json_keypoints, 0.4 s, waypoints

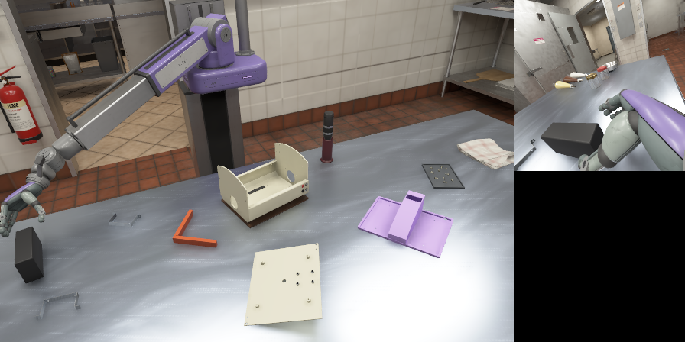R 573 -738 85, 85 13 -51, 15 -99 0, 83, tips 15 -1 122, 21 96 121, 4 97 123, -12 97 120, -28 96 102. Base. Camera 1545 -331 711, -80 26 -53, 34 94 -6
{"arm": {"points": [470.6, -753.5, 145.6, 565.3, -687.5, 84.6, 580.7, -789.0, 85.0], "thumb": [14.9, -1.3, 122.1], "index": [21.2, 96.1, 121.3], "middle": [4.0, 96.6, 122.9], "ring": [-12.4, 96.7, 119.7], "little": [-28.4, 95.5, 101.7]}, "base": [0.0, 0.0, 0.000]}

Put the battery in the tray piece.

{"arm": {"points": [509.5, -745.1, 128.8, 606.9, -698.9, 67.8, 616.6, -759.2, 68.1], "thumb": [15.9, 19.0, 120.1], "index": [20.6, 85.9, 122.7], "middle": [4.0, 88.9, 123.0], "ring": [-12.5, 93.7, 119.7], "little": [-28.4, 93.6, 102.1]}}
